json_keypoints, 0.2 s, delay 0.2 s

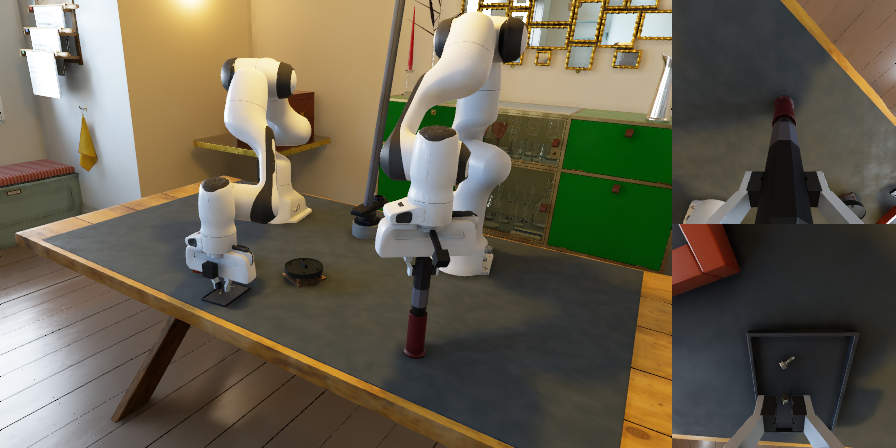R 603 -93 24, 0 0 -100, -13 99 0, 12. L 543 438 203, 1 0 -100, 65 -76 1, 32. Camera 1394 771 633, -79 -51 -35, -55 83 3
{"right": {"points": [603.1, -93.2, 143.9, 605.1, -109.3, 23.9, 601.0, -77.4, 23.9]}, "left": {"points": [542.6, 438.2, 322.6, 560.3, 417.9, 202.8, 526.7, 457.4, 202.4]}}

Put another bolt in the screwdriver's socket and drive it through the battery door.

{"right": {"points": [622.0, -90.2, 152.5, 623.8, -105.9, 32.5, 619.8, -75.1, 32.5]}, "left": {"points": [542.9, 437.9, 322.6, 549.9, 430.6, 202.6, 536.9, 445.8, 202.5]}}
